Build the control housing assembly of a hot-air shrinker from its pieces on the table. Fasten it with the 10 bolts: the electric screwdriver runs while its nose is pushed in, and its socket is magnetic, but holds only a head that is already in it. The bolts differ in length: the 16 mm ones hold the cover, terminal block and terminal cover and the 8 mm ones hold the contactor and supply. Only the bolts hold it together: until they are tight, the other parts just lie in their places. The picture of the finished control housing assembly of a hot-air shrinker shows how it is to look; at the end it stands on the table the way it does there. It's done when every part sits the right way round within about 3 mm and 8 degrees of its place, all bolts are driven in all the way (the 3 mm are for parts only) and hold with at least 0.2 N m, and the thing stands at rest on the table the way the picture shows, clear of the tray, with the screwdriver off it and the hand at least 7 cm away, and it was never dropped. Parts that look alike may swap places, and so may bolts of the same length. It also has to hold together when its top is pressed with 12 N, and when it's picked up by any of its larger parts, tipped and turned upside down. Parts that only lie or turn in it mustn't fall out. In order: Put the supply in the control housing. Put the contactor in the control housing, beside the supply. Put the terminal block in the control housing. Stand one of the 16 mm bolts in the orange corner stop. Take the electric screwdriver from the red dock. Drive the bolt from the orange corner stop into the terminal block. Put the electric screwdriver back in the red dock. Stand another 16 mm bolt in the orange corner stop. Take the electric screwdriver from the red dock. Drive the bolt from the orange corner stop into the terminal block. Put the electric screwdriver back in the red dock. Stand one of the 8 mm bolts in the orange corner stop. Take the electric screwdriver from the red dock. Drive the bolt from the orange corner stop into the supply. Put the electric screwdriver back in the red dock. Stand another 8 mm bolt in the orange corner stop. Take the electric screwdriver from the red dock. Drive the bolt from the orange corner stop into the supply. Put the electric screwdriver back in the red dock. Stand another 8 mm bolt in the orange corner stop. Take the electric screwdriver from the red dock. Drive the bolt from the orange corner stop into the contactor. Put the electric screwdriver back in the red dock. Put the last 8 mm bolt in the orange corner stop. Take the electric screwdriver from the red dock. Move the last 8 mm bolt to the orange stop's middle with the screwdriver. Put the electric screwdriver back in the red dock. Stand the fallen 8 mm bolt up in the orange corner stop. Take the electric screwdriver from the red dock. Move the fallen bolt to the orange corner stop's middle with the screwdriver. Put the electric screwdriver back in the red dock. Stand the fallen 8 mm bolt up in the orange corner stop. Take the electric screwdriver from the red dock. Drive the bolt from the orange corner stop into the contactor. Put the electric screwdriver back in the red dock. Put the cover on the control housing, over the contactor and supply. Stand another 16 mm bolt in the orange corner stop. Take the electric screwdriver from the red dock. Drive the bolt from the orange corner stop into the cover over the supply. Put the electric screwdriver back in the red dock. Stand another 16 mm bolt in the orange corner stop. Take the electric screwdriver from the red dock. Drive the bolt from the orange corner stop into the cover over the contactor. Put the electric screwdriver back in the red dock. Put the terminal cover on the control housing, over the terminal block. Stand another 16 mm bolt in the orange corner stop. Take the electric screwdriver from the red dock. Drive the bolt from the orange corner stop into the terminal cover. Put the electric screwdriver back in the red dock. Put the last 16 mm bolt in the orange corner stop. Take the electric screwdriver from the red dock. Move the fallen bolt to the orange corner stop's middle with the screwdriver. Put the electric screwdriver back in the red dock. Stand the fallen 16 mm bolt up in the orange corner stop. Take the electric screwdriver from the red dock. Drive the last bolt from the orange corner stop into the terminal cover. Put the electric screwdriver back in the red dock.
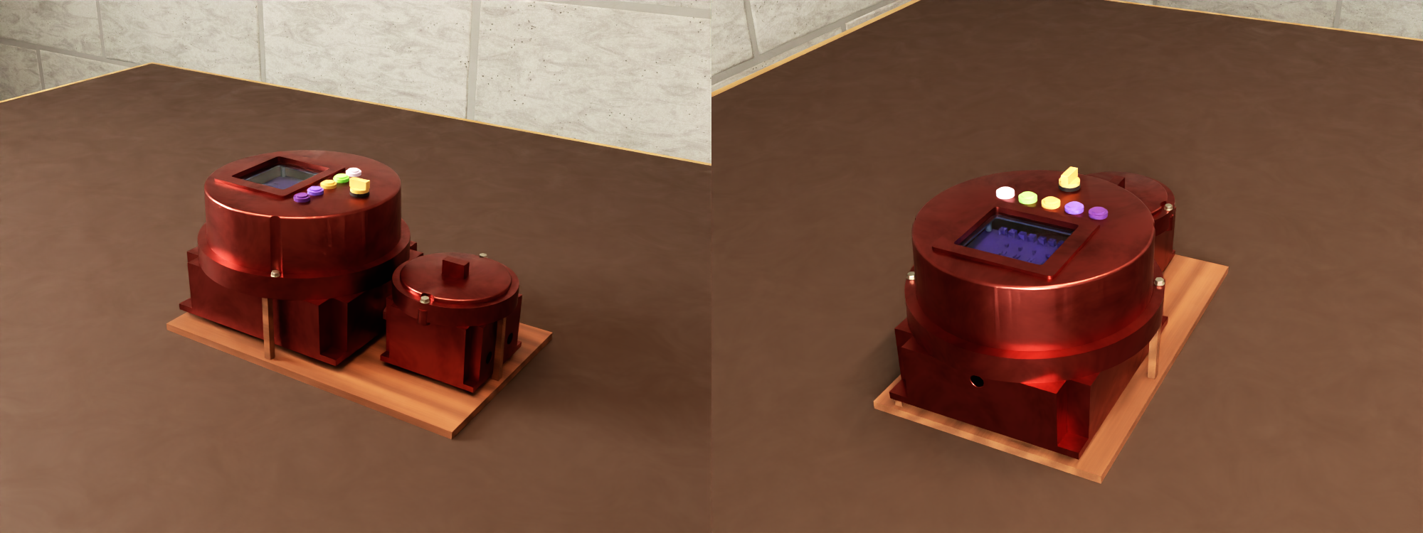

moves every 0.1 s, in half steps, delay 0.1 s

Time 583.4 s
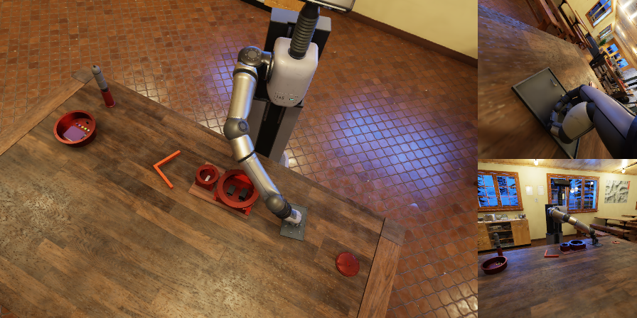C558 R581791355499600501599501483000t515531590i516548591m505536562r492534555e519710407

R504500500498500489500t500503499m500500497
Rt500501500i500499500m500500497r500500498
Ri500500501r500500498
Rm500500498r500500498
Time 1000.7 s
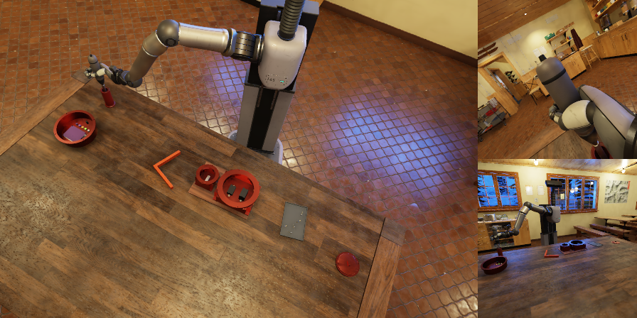C558 R365742491408516464464500593000t513540601i516546604m504545603r490544601e458677484

R503542501
R504526500
hold
R504500500
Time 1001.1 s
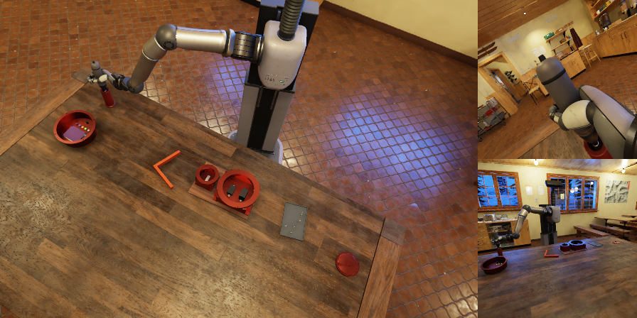C558 R365750491408515464464500593000t513540601i516546604m504545603r490544601e456684488

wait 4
R503496501
hold
R503502501
R503506501
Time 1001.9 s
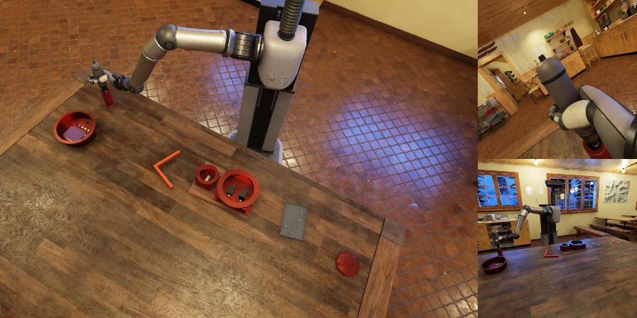C558 R365750491408515464464500593000t513540601i516546604m504545603r490544601e456684488

R503508501
R503508501
R504510500
R504510500
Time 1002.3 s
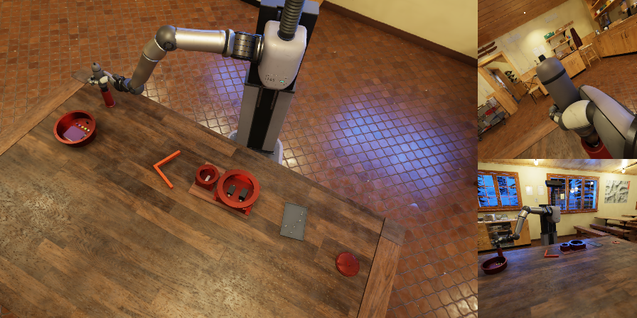C558 R365752492408515464464500593000t513540601i516546604m504545603r490544601e455686489

R503508498
R503508501
R503510501
R503510501
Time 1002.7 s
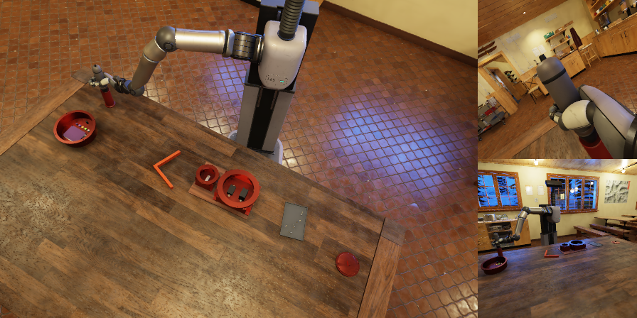C558 R365754491408515464464500593000t514540601i516546604m504545603r490544601e455688490

R503496501
hold
hold
hold
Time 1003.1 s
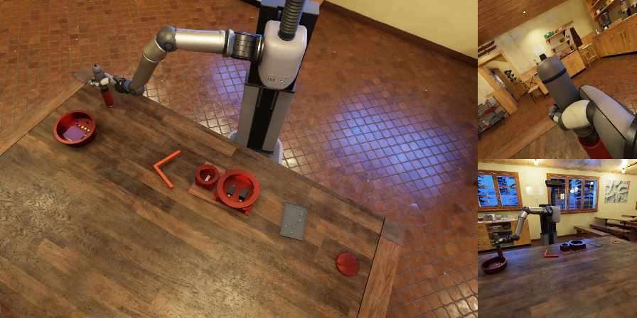C558 R365754491408516464464500593000t514540601i516546604m504545603r490544601e455688491

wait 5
Rt505505498
hold
hold
hold
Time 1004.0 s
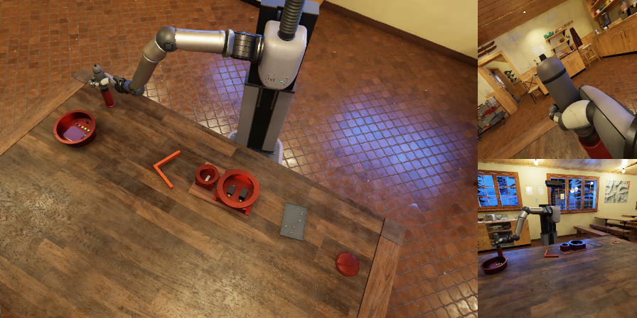C558 R365754491408516464464500593000t514539601i516546604m504545603r490544601e455688490

Rt504504499
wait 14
Rt503504499i500493497
Rt501501500i500498499
Rt500499500i500501500m500501500r500501500
Rt500498500i500502500m500502500r500503500
Rt500496500i500503500m500504500r500504500
Rt500496500i500504500m500505500r500505500
Rt500487502i500509500m500509501r500509501
Rt500486503i501509501m500509502r500509501
